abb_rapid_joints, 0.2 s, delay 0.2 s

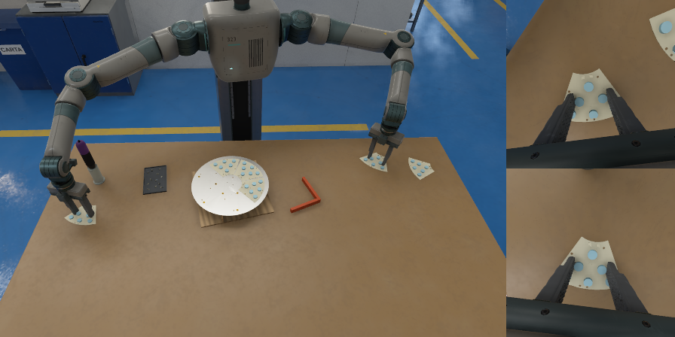R joints 72 71 -93 61 95 -69 12, 539 -727 14, 0 0 -100, 39 92 0, 57. L joints 67 75 -89 102 79 -71 -21, 497 517 13, 0 0 -100, 77 64 0, 57. Torso joints 688. Base. Camera 1424 -227 1109, -66 13 -74, 20 98 0
T_ROB_R: MoveAbsJ [72.3,70.9,-93.5,60.6,95.0,-69.4,12.2], vmax, fine, tool0;
T_ROB_R: g_MoveTo 56.9;
T_ROB_L: MoveAbsJ [67.2,74.8,-88.8,102.3,79.4,-71.1,-21.0], vmax, fine, tool0;
T_ROB_L: g_MoveTo 56.9;
Set_torso [687.5];
Set_base [0.0,0.0,0.0];

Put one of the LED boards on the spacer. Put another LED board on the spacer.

T_ROB_R: MoveAbsJ [72.2,70.9,-93.5,60.5,95.1,-69.3,12.1], vmax, fine, tool0;
T_ROB_R: g_MoveTo 52.1;
T_ROB_L: MoveAbsJ [68.8,75.2,-87.7,104.0,80.2,-73.6,-19.8], vmax, fine, tool0;
T_ROB_L: g_MoveTo 52.1;
Set_base [-0.1,-0.1,0.0];
